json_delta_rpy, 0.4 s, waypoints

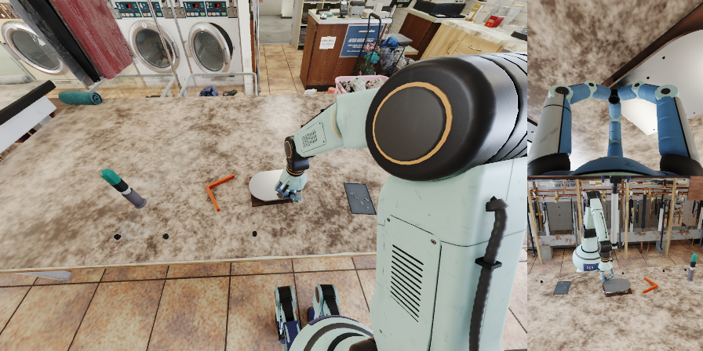R 425 87 44, -1 0 -100, 91 41 -1, 13, tips 0 -16 132, 12 6 132, -12 7 132. Base. Camera 57 207 639, 62 -3 -78, -4 -100 0

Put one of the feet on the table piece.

{"arm": {"position": {"x": 0.1, "y": -0.8, "z": -5.6}, "grip": 0.00, "thumb": {"thumb_x": 0.0, "thumb_y": 2.4, "thumb_z": -1.8}, "index": {"index_x": -3.9, "index_y": -2.2, "index_z": -2.3}, "middle": {"middle_x": 3.5, "middle_y": -1.4, "middle_z": -2.1}}}
